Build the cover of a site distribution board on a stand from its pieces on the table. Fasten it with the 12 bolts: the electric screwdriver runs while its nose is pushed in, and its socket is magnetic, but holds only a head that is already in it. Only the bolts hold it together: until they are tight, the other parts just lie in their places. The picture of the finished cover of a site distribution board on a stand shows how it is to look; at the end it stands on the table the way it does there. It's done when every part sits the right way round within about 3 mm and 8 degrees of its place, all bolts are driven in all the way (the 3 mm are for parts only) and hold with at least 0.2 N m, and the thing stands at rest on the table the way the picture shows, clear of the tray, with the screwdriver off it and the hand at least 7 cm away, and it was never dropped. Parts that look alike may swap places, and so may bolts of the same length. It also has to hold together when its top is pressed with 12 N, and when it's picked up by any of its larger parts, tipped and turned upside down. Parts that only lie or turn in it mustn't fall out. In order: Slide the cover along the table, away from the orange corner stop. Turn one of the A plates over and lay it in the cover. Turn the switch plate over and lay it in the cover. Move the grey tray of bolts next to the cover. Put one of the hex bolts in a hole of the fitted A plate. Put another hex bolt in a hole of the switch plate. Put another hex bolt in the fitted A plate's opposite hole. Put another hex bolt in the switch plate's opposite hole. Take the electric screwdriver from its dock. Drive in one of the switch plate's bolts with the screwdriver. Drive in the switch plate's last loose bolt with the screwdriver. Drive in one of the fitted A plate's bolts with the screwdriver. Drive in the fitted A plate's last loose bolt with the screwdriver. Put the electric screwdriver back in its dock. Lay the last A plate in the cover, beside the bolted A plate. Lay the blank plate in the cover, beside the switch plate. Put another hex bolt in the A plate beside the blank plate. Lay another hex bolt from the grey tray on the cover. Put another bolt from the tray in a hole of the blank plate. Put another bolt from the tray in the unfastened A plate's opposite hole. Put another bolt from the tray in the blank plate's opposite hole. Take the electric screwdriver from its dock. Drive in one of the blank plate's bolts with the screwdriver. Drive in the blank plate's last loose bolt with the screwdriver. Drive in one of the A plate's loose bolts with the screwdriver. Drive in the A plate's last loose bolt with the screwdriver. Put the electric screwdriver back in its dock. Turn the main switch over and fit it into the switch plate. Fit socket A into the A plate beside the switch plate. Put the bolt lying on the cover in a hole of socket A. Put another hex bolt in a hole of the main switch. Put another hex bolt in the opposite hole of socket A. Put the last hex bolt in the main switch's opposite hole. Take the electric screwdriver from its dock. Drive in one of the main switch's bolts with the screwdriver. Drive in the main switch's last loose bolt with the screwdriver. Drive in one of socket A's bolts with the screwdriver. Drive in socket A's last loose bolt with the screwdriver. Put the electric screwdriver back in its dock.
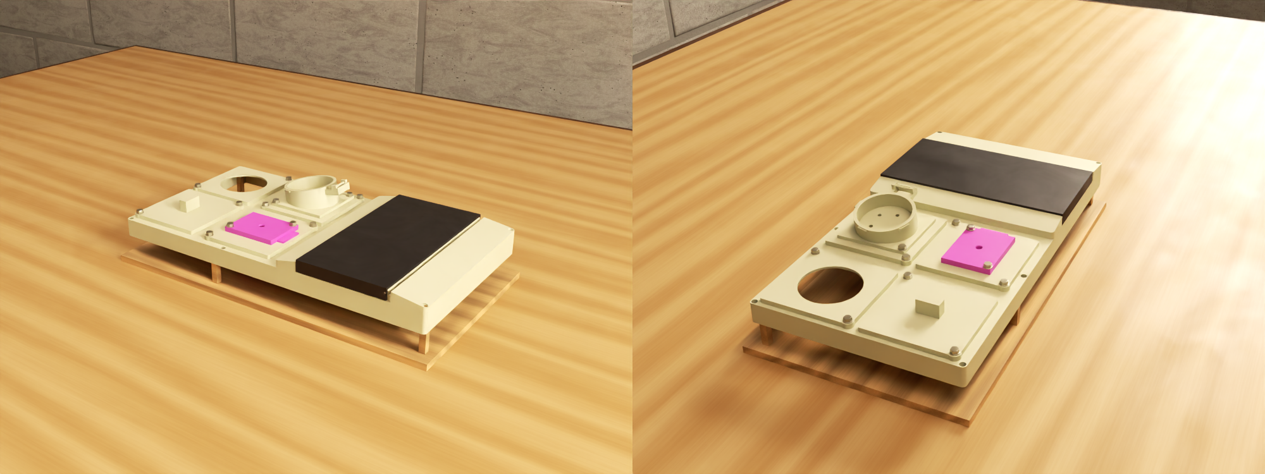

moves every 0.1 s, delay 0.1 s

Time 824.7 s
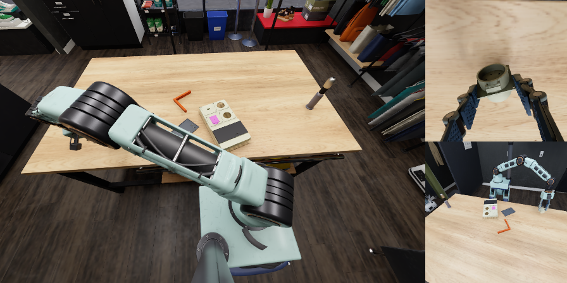C560 R373648338492597523407501463058e454549290

R528500489484476491500
R535502490485476489500
R540502494486476488500
R544502498487477487500
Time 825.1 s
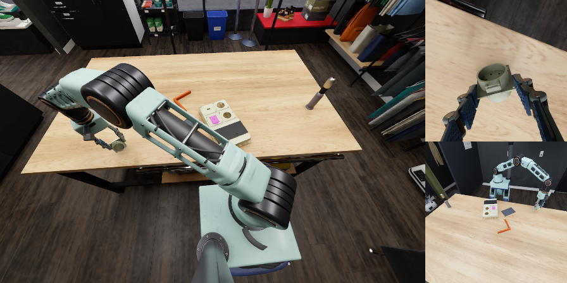C560 R383648334500600502423501437058e460547300

R546502503489479487500
R546502508491480487500
R546501512493481487500
R545501515494482487500
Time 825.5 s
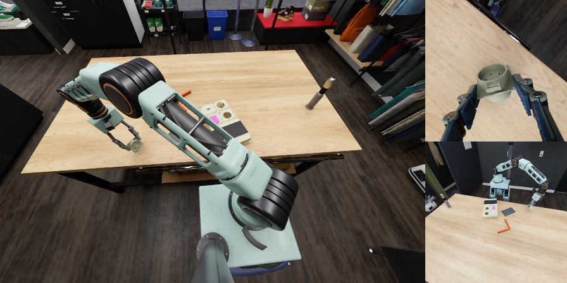C560 R405648335522597489451501413058e463548307

R544502518495483487500
R544502522496483487500
R543502526497483487500
R540503528498484488500
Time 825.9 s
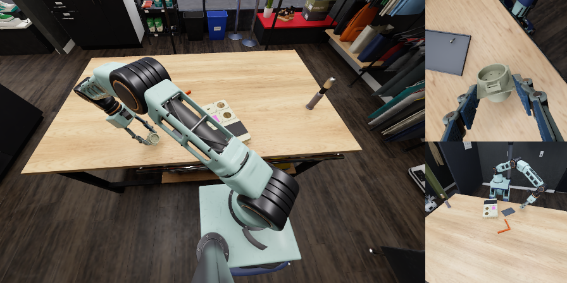C560 R424649344542590490475501403058e465550311

R537503531498484488500
R534501533499484488500
R532499534501485488500
R532499536501485488500
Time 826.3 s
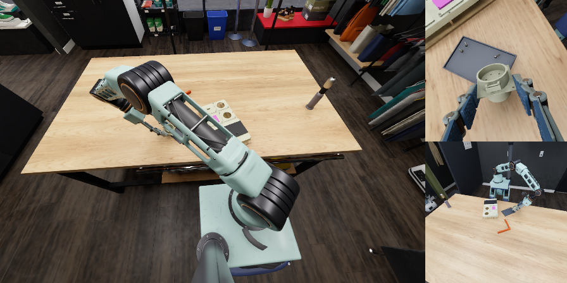C560 R440650357558581500499501400058e465553315

R531500538501485489500
R527500540502485489500
R524500541503485489500
R521501543504485490500
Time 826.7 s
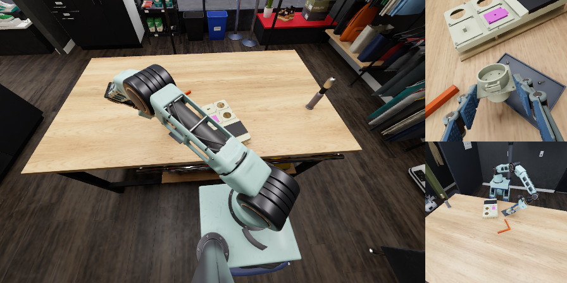C560 R453650374570570516522500402058e465557317

R518501544504485490500
R515501545505485490500
R513501546505484490500
R511501543505485491500
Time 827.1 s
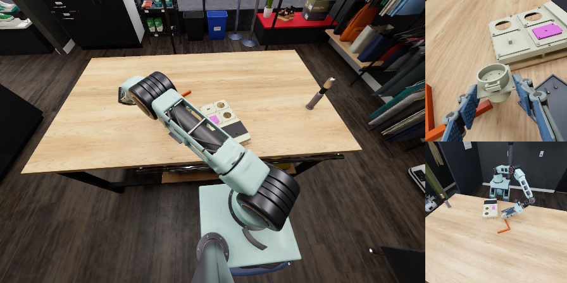C560 R461650394574557535543501410058e465563319

R508504537505487493500
R504508526504491495500
R502512514503494497500
R500514506
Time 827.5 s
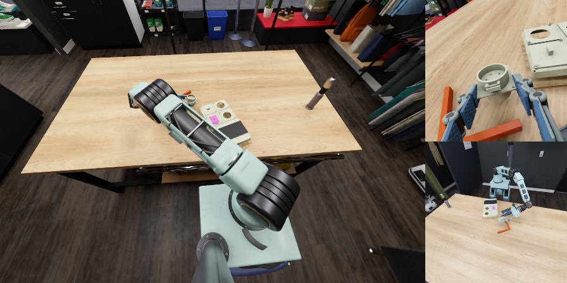C560 R465652407573548549556500417058e464569321

R500513502
R500509501
R500506500
hold
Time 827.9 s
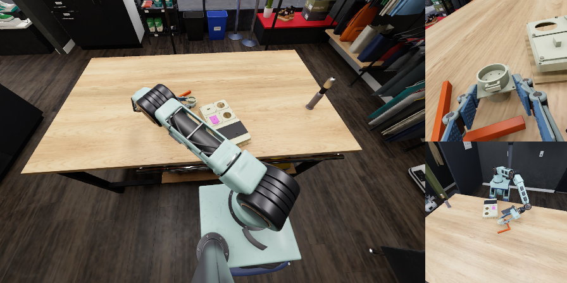C560 R465657409572547552558501419058e464574321

hold
hold
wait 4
R500501500
R500502500
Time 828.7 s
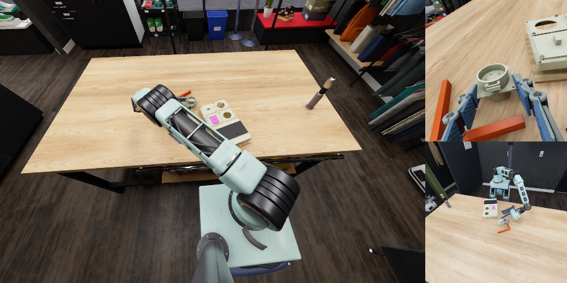C560 R465658409572547552558501419058e464574321

R500503500
R500502500
R500502500
R499503500
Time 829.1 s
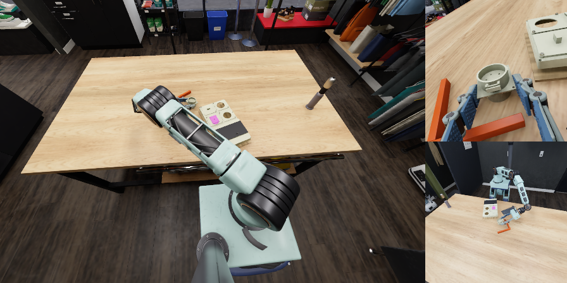C560 R465659409572547552558501419058e464575321

R499503500
R500500500
hold
hold
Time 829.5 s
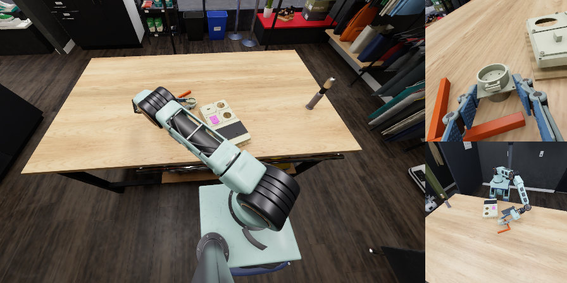C560 R465659409572547552558501419058e463576321

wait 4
R500500500500500500517
hold
hold
hold
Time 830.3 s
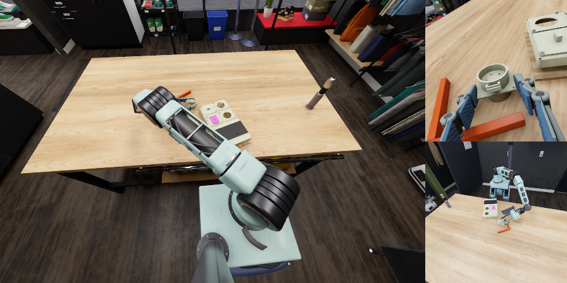C560 R465659409572547552558501419069e464576321

hold
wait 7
R499499499
R498497498
R495494496
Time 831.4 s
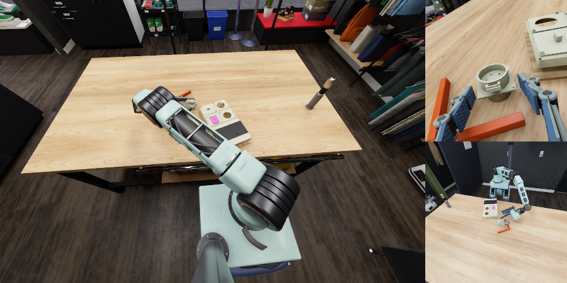C560 R464659409572547552558501419075e463575321

R491490494499500501500
R490487494497500504500
R494486496494500509500
R500486500490500514497
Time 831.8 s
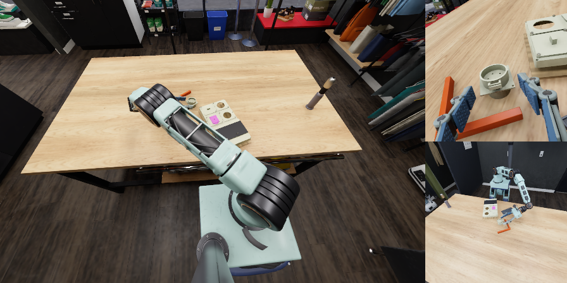C560 R461655407570550551558501419075e463571320

R506486504486500519500
R509486506483501522493
R510486507483501524500
R509486508483500524500
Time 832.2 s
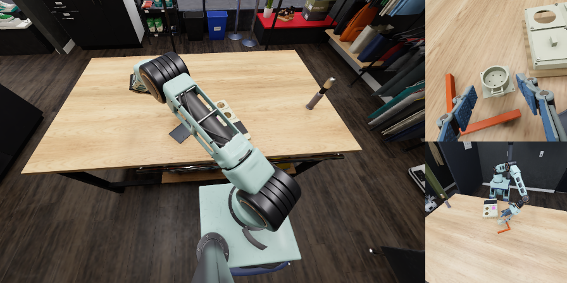C560 R462650407557571541558501419070e476552325

R510486507482500524497
R509487507482500524496
R509488507483500524500
R507492505485500520500
